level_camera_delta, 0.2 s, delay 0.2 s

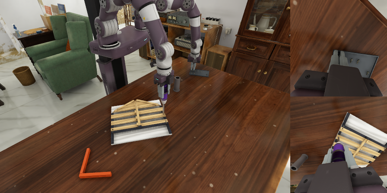R 70 487 623, 1 100 -2, -71 0 -70, 35. L 364 643 1148, 6 99 15, 93 0 -38, 8. Base. Camera 1423, -3 63 78, 100 5 0

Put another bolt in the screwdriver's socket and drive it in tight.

R499503500500500500465 L500502500500500500501
